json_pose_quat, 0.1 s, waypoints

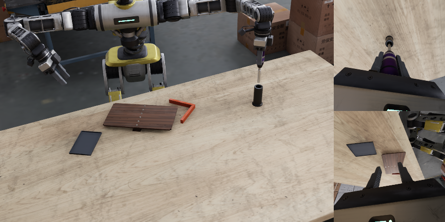R 385 -282 230, 6 48 -87, -99 12 0, 46. L 399 561 234, 0 0 -100, -91 42 0, 33. Base. Camera 1942 86 1139, -81 3 -59, 9 99 -7
{"right": {"position": [0.385, -0.282, 0.230], "rotation": [0.187, -0.642, 0.725, 0.166], "gripper": 0.046}, "left": {"position": [0.399, 0.561, 0.234], "rotation": [0.001, 0.537, -0.843, -0.001], "gripper": 0.033}, "base": [0.000, 0.000, 0.000]}

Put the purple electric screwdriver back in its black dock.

{"left": {"position": [0.398, 0.563, 0.195], "gripper": 0.015}}
